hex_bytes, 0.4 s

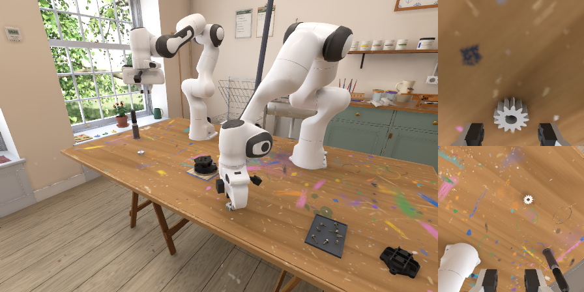R -375 141 1103, 0 100 0, -100 0 -2, 26. L 45 457 626, 0 100 0, 24 0 -97, 52. Camera 1252, 0 37 93, 100 0 0

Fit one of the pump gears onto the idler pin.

800800800800800800ADE7F78058E9800800800599
